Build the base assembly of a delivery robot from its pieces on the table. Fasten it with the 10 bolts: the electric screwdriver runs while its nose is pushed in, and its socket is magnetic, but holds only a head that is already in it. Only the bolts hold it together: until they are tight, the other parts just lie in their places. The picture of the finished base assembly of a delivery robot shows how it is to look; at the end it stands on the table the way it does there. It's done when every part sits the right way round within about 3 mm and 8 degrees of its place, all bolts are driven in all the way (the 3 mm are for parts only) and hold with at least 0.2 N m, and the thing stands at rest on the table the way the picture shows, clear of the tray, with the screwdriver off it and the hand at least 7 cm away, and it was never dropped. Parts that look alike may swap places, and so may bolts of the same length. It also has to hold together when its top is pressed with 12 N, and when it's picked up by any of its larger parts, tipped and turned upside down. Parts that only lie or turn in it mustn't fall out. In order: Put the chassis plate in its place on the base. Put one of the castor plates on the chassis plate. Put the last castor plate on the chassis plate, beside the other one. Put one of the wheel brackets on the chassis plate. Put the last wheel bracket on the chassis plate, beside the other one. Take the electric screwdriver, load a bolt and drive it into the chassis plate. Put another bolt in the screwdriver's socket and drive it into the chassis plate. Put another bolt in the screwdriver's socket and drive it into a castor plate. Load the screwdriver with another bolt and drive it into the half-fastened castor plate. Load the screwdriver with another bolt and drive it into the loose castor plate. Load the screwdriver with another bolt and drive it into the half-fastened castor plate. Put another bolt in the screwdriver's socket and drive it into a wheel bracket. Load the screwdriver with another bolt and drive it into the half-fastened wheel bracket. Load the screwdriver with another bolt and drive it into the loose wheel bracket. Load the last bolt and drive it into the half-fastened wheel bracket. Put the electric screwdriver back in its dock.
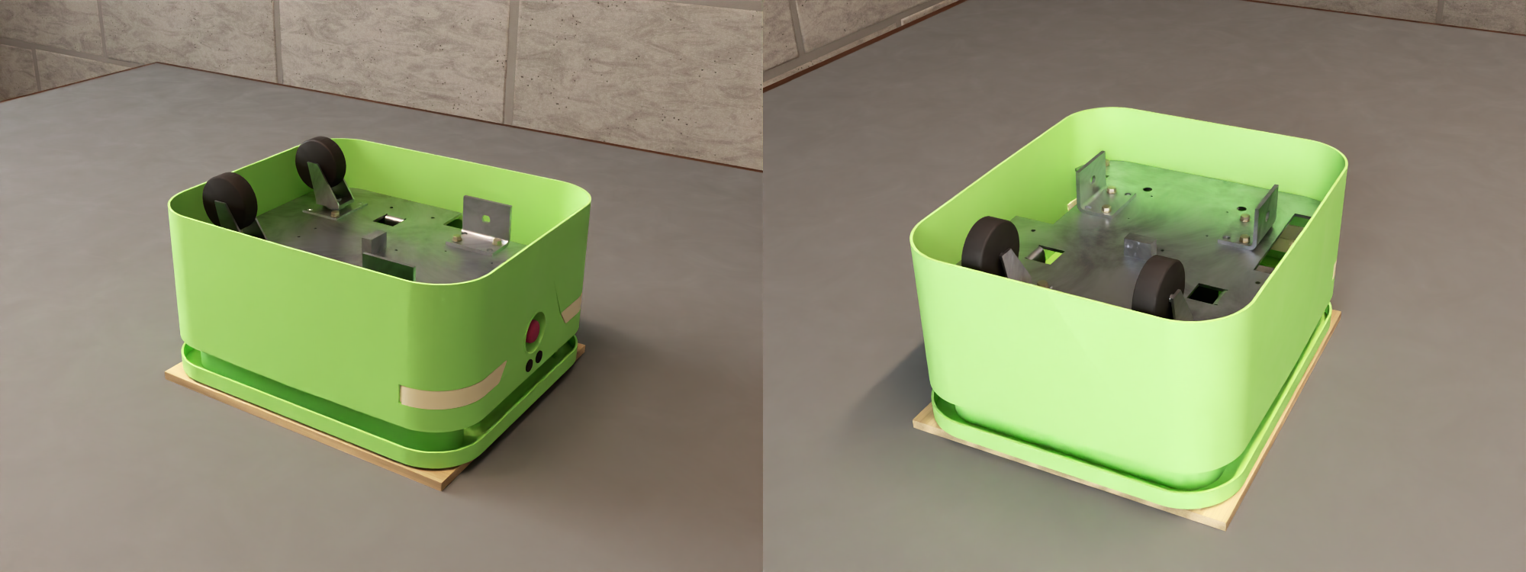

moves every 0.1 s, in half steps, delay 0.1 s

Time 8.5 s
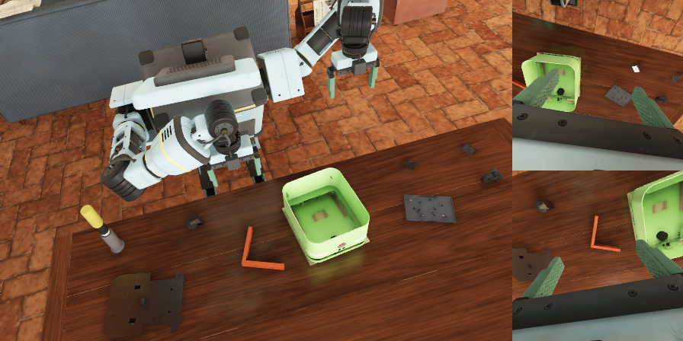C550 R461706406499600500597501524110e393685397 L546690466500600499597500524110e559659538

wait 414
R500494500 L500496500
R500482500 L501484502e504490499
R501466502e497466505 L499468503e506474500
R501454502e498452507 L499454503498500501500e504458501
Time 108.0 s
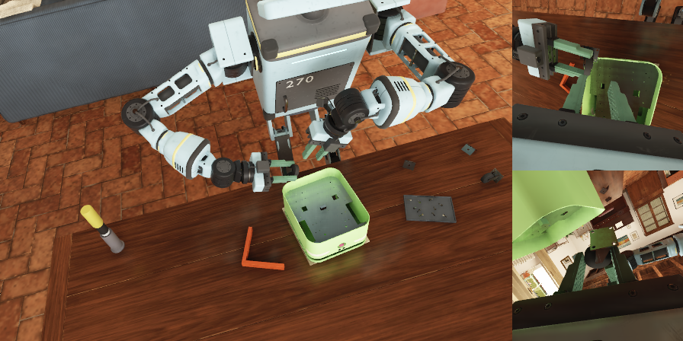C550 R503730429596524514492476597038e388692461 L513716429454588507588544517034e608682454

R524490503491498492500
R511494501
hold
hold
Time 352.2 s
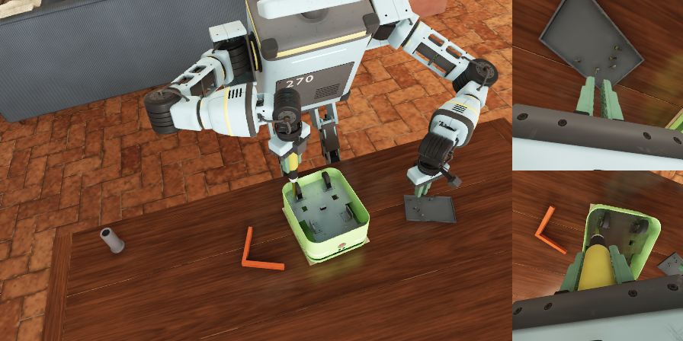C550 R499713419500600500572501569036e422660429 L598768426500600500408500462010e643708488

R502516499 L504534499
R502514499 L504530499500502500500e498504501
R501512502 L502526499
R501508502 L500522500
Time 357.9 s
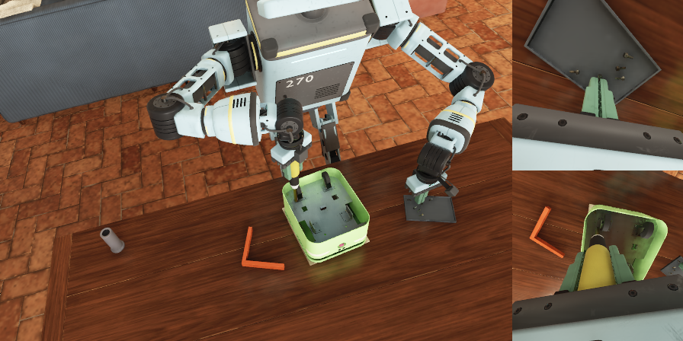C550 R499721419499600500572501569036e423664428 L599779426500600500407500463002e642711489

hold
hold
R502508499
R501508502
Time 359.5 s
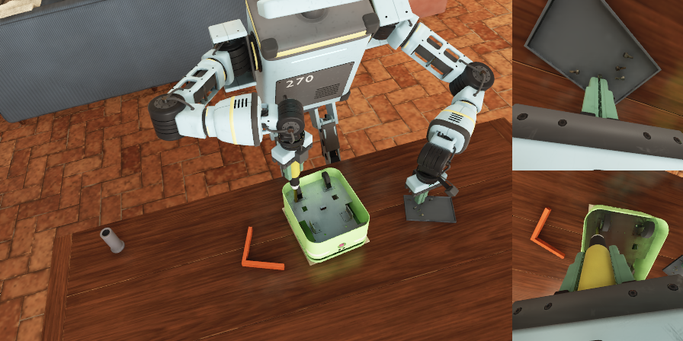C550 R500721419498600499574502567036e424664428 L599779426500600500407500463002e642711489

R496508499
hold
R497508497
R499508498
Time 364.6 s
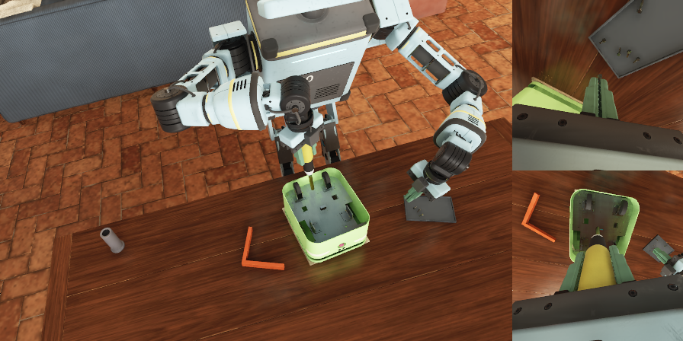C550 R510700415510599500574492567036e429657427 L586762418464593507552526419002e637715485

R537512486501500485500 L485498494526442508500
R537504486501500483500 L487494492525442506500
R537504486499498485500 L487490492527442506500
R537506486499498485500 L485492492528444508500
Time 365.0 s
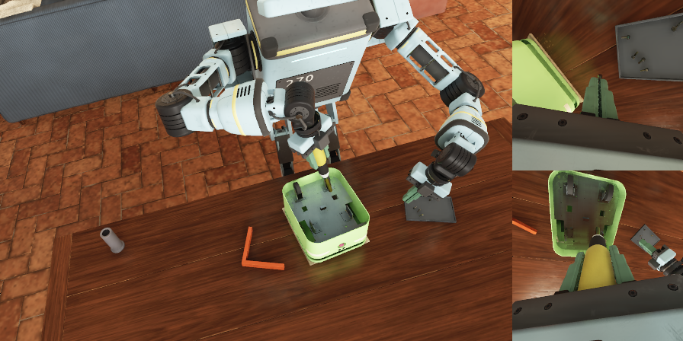C550 R519702412522598501572483568036e431659425 L583760415456589507579542455002e635716484

R538506488501500483500 L487494492528444508500
R537504486501500483500 L487494494530444507500
R537504486499498485500e513508494 L487490492530446509500
R537504486499498485500 L487492492532446508500
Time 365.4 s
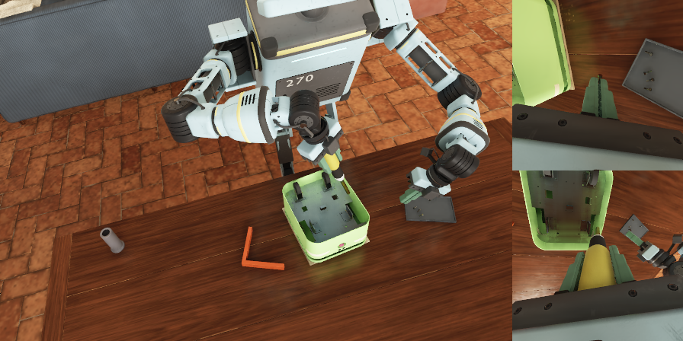C550 R527704409533594502569474568036e434663424 L580758414448585505585552502002e633718484

R535504486499500485500 L487492492532446508500
R535502486500500487500 L486488490532448508500e499498498
R534506487501500489500 L487492492534448508500
R532504488501500489500 L488492489537448509500
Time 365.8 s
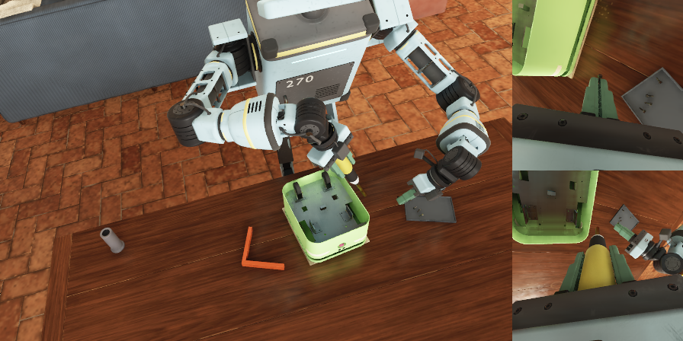C550 R536705406542591503565468568036e437666423 L577756412440580503571551548002e632719483

R530504488499500492500 L486492490537448509500
R526506489500500494500 L484490490537450509500
R523506493500500494500 L484490490537450511500
R522508495 L484490489539450510500
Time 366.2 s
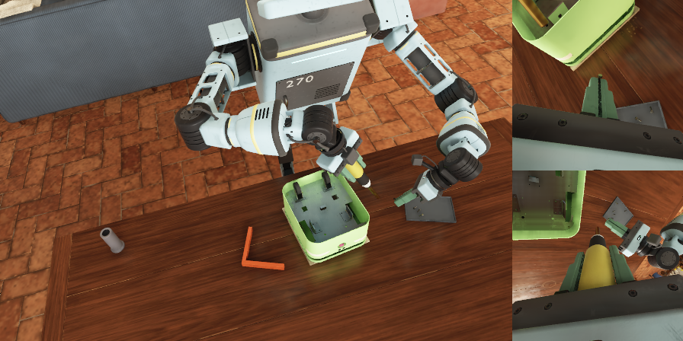C550 R542707403547588503563464568036e441669421 L574754409434575500542537583002e631720483

R518510496499500498500 L481488487539452510500
R514510498 L480488485539454510500
R510510499499500498500 L482488485535460510500
R508510499 L484488489528470508500
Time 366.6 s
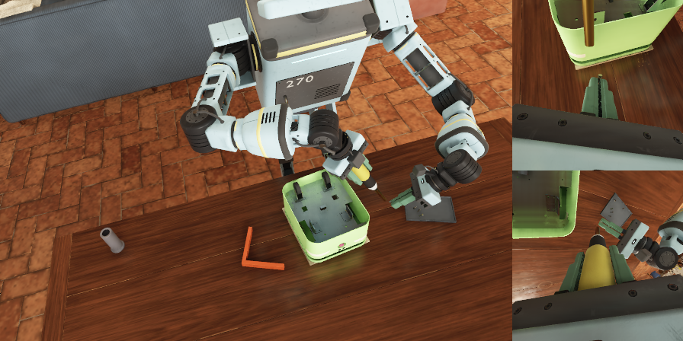C550 R546709402549587503563463569036e445670421 L570752406428569497506511599002e629722483

R506510500 L487492492516480505500
R506506500 L494496496507490502500
R504504501
hold
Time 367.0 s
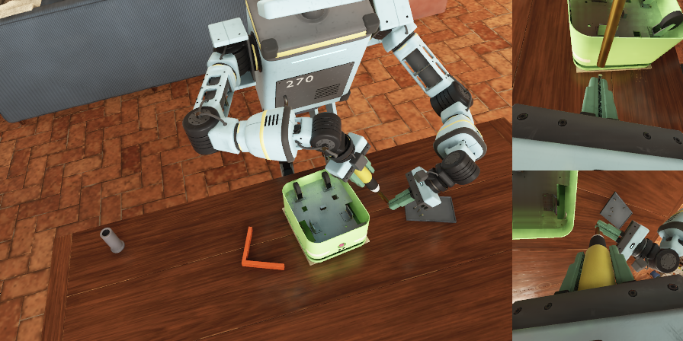C550 R547711402549587502563463569036e446672420 L568750405426567495493500600002e628722482

hold
hold
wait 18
L501496497
L501490496
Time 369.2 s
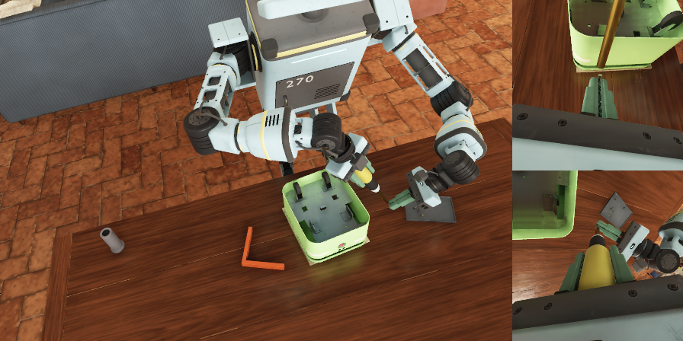C550 R547711402549587503563463569036e446672420 L568750405426567495494500600002e628722482

L498486494
L495488497
L496490499
L496492501
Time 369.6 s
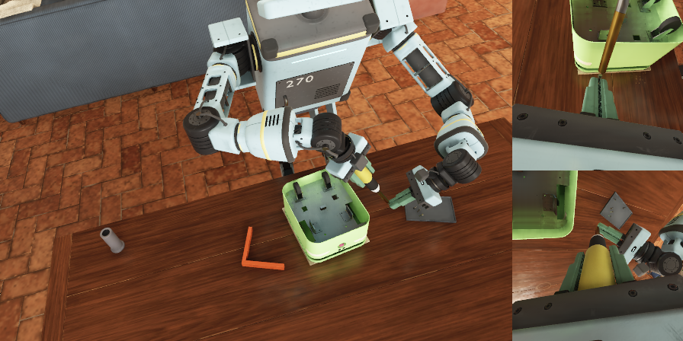C550 R547711402549587503563463569036e446672420 L568748404426567495493500600002e628721481

L496492501
L496494501
L496496501
L495498504
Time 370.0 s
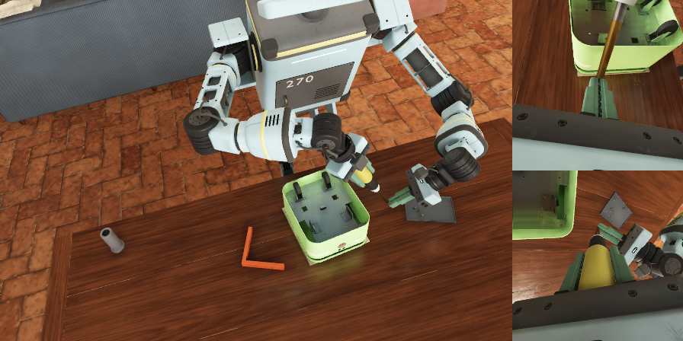C550 R547711402549587503563463569036e446672420 L567746404426567495493500600002e628721480

L497498499
L500498494
L503498497
L504496505
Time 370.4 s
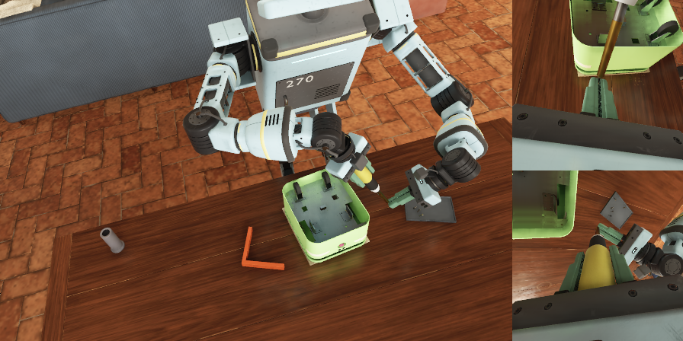C550 R547711402549587502563463569036e446672420 L567746403426568495494500600002e627721480

L499498504
L494502500
L493500498
L497494499
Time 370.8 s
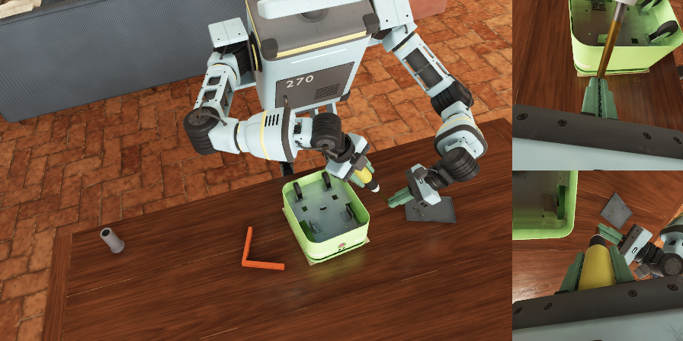C550 R547711402548587503563463568036e446672420 L567746404426568495494500600002e628721480

L498490501
L496488499
L494488500
hold
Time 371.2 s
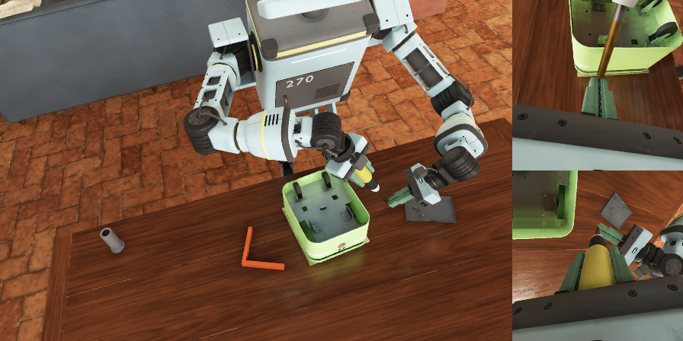C550 R547711402549587503563463569036e446671420 L567745404427568495493500600002e627721480

L496492499
hold
L497496499
L500502500
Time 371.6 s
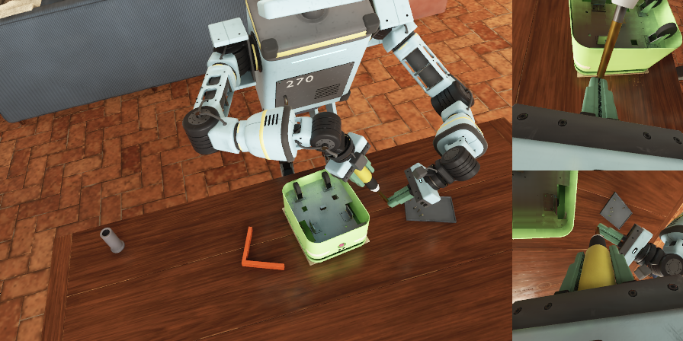C550 R547711402549587503563463568036e446671420 L567745404427568495493500600002e627720480

L502504499
hold
hold
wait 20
L500500500500500500514
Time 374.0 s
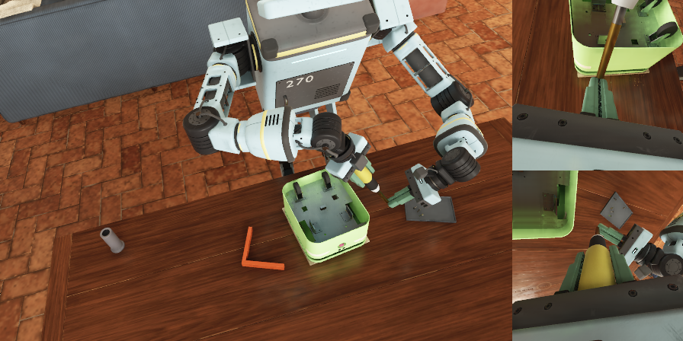C550 R547711402549587502563463569036e446672420 L567746404426567495494500600002e627721480

L500500500500500500512
hold
hold
R498494501 L503498501
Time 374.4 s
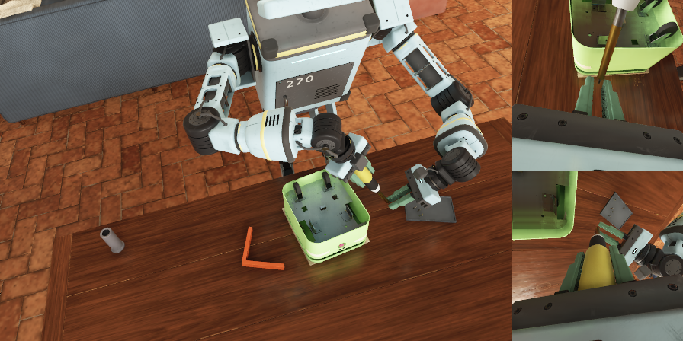C550 R547712402549587503563463569036e446672420 L567746404426567495494500600014e627721480

R490482501 L516488503
R478468505501500502500e485476505 L529478505497504499500
R465462522500500513500 L533484510483520493500
R454460540498500526500 L530496515468536487500
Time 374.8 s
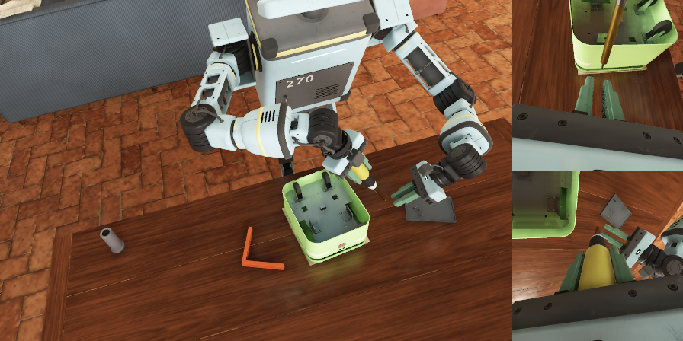C550 R544707403547588503563464568036e444670421 L571743404427568496497503600014e629719480

R445466558498500540500 L523508520461544483500
R442466567499500549500 L516510518461546483500
R441468572499500549500e523432512 L514514517463548483500e513490502
R443476569500500544500 L513514515463550485500
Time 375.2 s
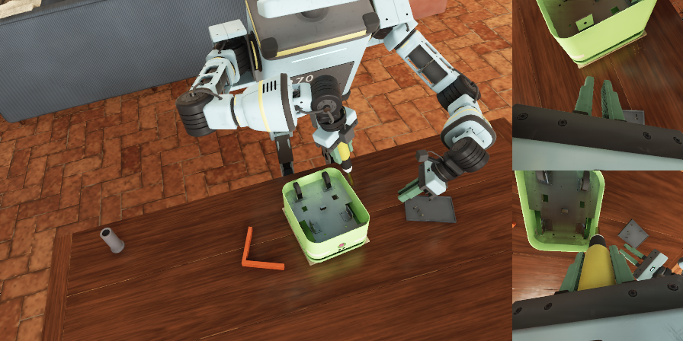C550 R532700416518598501571486569036e445658422 L575744408435576498531529590014e632717482

R454506559499500530500 L513512515465550484500
R468538544500500513500 L511510513467550483500
R482552523501500504500 L510510511468552485500
R494550506501500502500 L510510511468554487500
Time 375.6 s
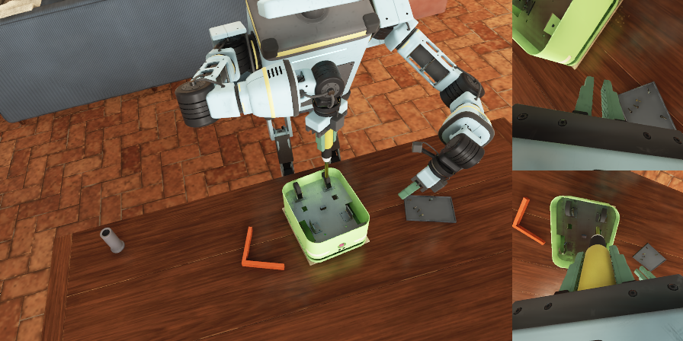C550 R523704427501600500572499569036e446652424 L578747411445584500566543562014e634716482

R501540502 L513512513470554487500
R501528502 L513512513472554486500
R500514500 L512508511472554486500
L510508511474556485500
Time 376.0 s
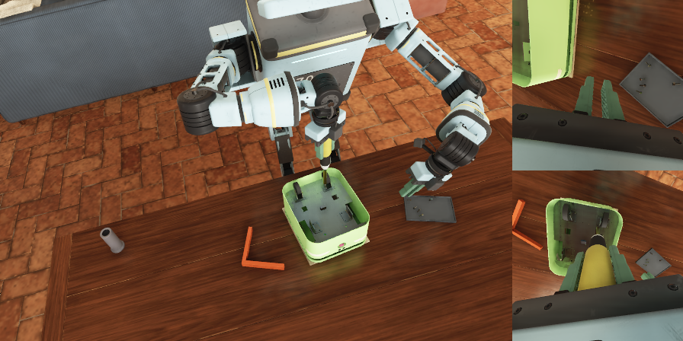C550 R523712428500600500572500569036e446657422 L581750414455589502588544519014e635714483

L510510511476558485500
L510508511477558487500
L510508511479558488500e510486499
Re501492502 L512508511481558487500
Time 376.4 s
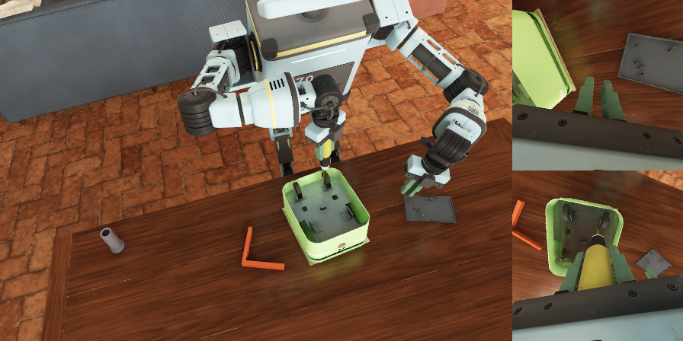C550 R523712427500600500572500569036e446657422 L583751416466594502590533471014e636713483

L512510511481558487500
L510510511483560487500
L511510513486560488500
L512506511486560488500
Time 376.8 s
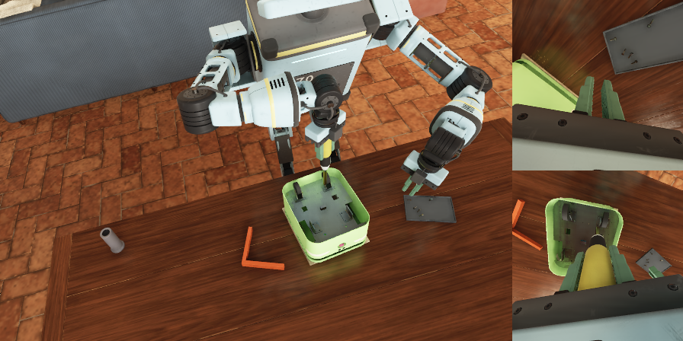C550 R523712427500600500572500569036e446656423 L585754419477597502570518431014e638710483

L513508513487560487500
L513510513489560487500
L513512513489562487500
L511512513492562488500
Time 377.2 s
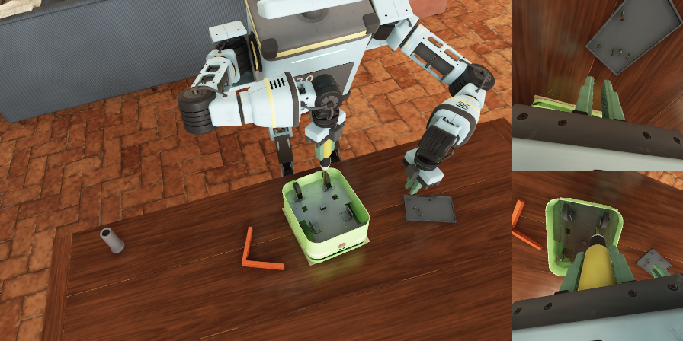C550 R523712427500600500572500569036e446656423 L588756422488599501532505405014e639709483

L511514515494562487500
L514520517496558487500
L514528517497548490500
L513536515498534494500
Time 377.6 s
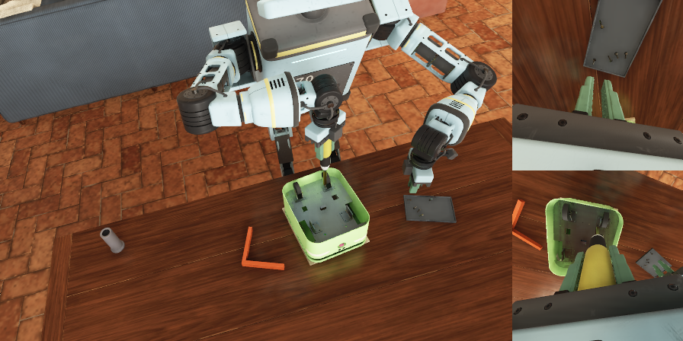C550 R523712427500600500572500569036e446656423 L591760425498600500488500401014e641708484

L508538510499518496500
L504532505
L501518502
hold
